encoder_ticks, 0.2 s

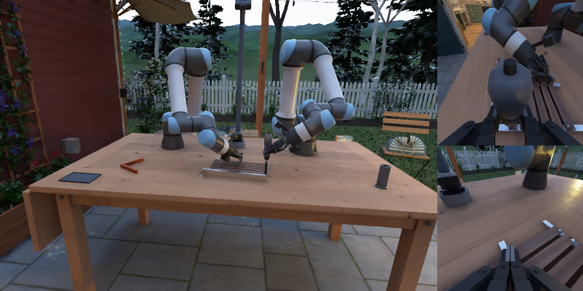R joints 22 28 114 101 43 41, 329 23 46, -68 52 -52, 61 80 1, 0. L joints -9 9 126 113 37 -117, 489 158 135, -10 -82 -57, -99 12 -1, 29. Camera 1563 51 470, -95 -11 -28, -11 99 1
2298,2361,3342,3203,2537,2514,0,1944,2149,3478,3332,2473,715,29

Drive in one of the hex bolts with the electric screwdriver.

2300,2363,3344,3210,2540,2519,0,1945,2150,3477,3332,2478,720,0
